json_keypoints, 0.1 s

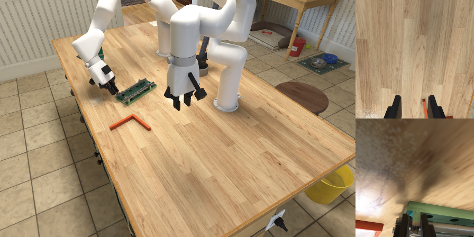R 534 -4 55, -32 46 -83, -79 -61 -4, 15. L 423 501 269, 0 0 -100, 100 7 0, 34. Camera 769 1074 771, -38 -65 -66, -87 50 0
{"right": {"points": [571.6, -59.0, 154.3, 547.5, 7.0, 55.5, 519.6, -14.5, 54.2]}, "left": {"points": [422.5, 500.9, 389.4, 450.0, 502.5, 269.5, 395.9, 498.5, 269.3]}}

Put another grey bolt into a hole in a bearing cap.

{"right": {"points": [571.5, -59.1, 159.3, 547.5, 7.0, 60.5, 519.6, -14.6, 59.1]}, "left": {"points": [422.4, 500.9, 389.4, 450.0, 502.5, 269.5, 395.9, 498.6, 269.3]}}
